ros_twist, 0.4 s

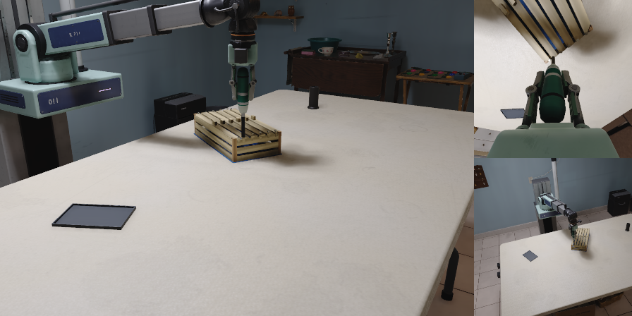R 745 114 193, -2 3 -100, 90 43 -1, 30. Base. Camera 1405 -873 449, -53 77 -35, 82 57 -1

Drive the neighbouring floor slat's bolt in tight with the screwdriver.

twist: {linear: {x: 0.000, y: 0.000, z: -0.002}, angular: {x: 0.00, y: -0.01, z: 0.01}}
gripper: {position: 0.000}
cmd_vel: {linear: {x: 0.000, y: 0.000}, angular: {z: 0.000}}
